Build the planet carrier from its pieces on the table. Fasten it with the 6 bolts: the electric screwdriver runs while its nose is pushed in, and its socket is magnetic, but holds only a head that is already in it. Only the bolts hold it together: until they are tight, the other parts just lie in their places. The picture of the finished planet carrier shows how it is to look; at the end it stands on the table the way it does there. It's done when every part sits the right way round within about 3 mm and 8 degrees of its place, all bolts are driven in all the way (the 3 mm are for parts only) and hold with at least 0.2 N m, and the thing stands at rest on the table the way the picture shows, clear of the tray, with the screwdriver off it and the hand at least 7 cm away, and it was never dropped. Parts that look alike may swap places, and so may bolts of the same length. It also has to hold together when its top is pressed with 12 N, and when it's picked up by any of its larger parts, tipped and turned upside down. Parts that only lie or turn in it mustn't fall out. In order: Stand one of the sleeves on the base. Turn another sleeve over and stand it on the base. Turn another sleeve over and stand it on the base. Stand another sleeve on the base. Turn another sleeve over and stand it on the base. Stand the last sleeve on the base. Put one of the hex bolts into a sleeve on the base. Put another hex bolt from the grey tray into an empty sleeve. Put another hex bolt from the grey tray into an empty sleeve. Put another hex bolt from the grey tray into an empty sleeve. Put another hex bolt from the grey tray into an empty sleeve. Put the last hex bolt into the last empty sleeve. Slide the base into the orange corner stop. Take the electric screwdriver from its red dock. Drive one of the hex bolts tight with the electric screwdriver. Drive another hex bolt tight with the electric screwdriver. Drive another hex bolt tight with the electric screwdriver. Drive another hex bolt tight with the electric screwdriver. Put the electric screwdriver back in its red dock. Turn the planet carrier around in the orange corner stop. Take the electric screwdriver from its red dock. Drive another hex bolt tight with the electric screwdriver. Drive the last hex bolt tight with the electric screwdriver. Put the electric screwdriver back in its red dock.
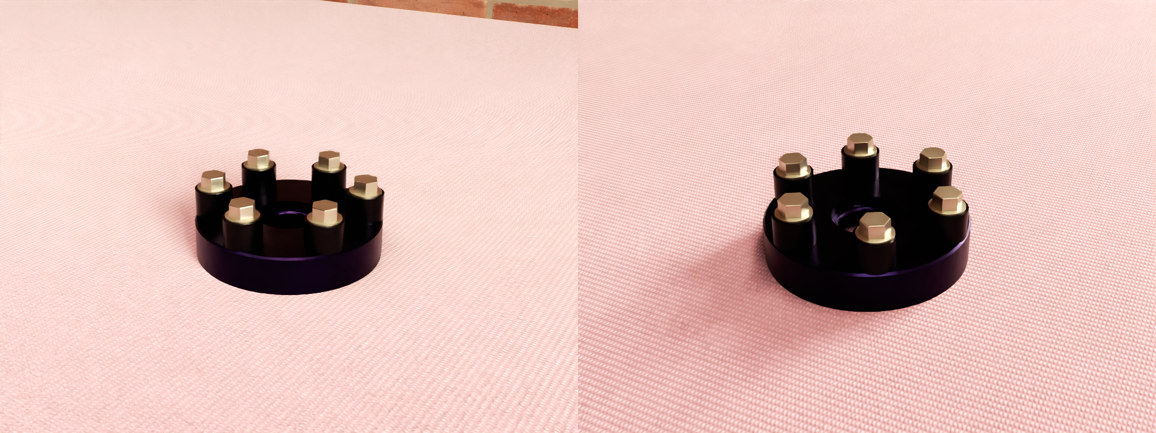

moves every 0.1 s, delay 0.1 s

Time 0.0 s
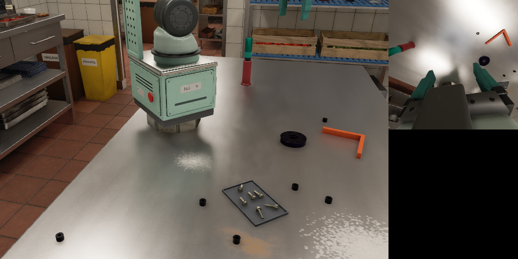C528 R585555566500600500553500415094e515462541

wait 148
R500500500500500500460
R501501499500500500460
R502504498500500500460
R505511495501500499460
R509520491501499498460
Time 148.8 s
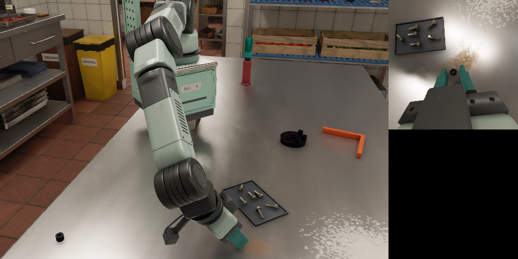C528 R522639387548582530553500415030e477548437

R500503500
R500503500
R500500500
hold
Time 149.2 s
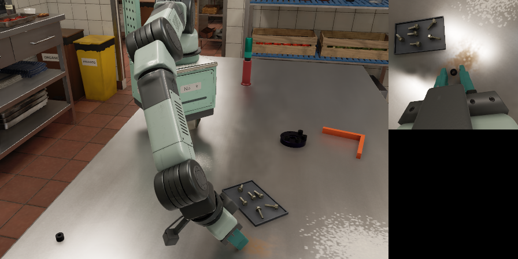C528 R522640387548582530553500415031e477549437

hold
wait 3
R500500500500500500470
hold
hold
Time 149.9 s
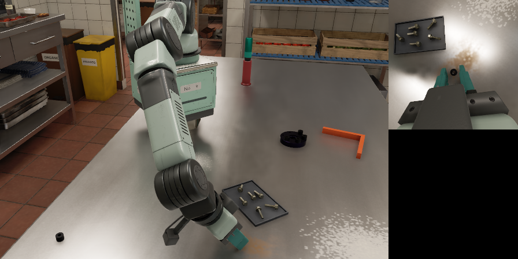C528 R522640387548582530553500415029e477549437

hold
hold
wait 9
R500498500
R500496499499500502500
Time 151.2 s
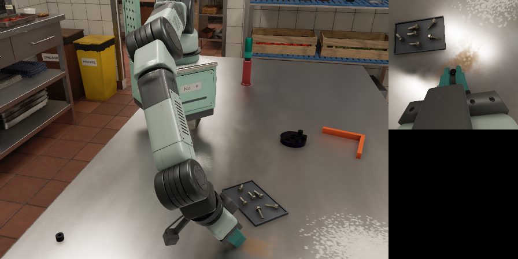C528 R522640387548582530553500415015e477548437

R500495499497500505500
R500496500494500509500
R500497500491500513500
R500498500490500516500
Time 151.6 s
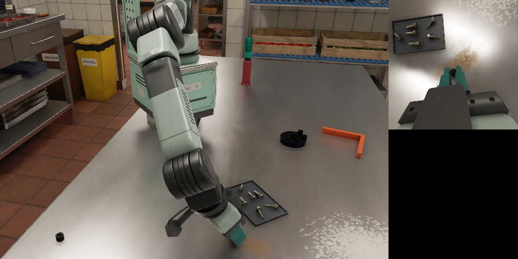C528 R522638387540588525553499415015e478542437

R500499500490500517500
R500499500490500517500
R500500500490500517500
R500500500489500517500
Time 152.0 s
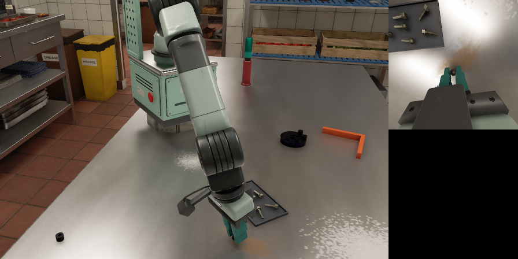C528 R522638387515598509553500415015e491527439

R501500501489500518500
R500500501489500518500
R500500500490500517500
R500500499490500517500
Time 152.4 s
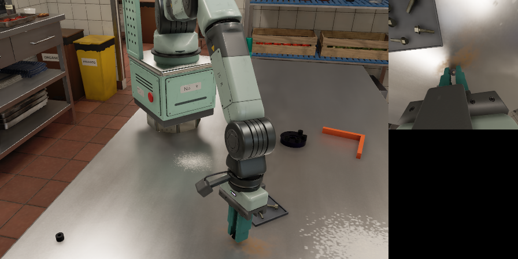C528 R522638387493600495553499415015e505521443

R501500500489500518500
R500500501489500518500
R500500500490500517500
R500501500490500516500
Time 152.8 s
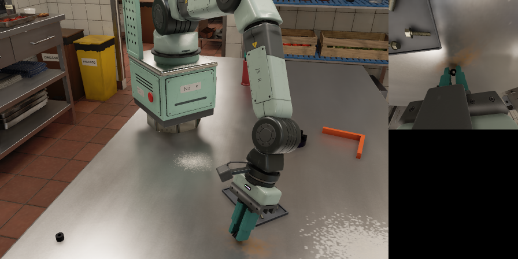C528 R522638387466592478553500415015e530524453

R501504501491500514500
R500505500494500511500
R500505500496500507500
R500503500498500503514
